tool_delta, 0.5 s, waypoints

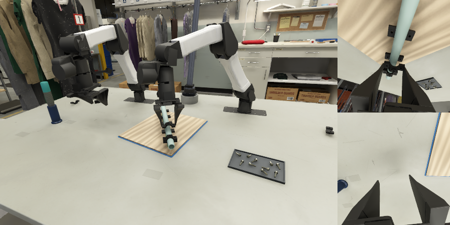R -316 267 739, 3 100 6, 94 0 -35, 75. L -15 311 602, 4 94 -34, 99 0 11, 49. Camera 381, -2 41 91, 100 4 0

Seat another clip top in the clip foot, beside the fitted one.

R500500500 L502499501500500500497
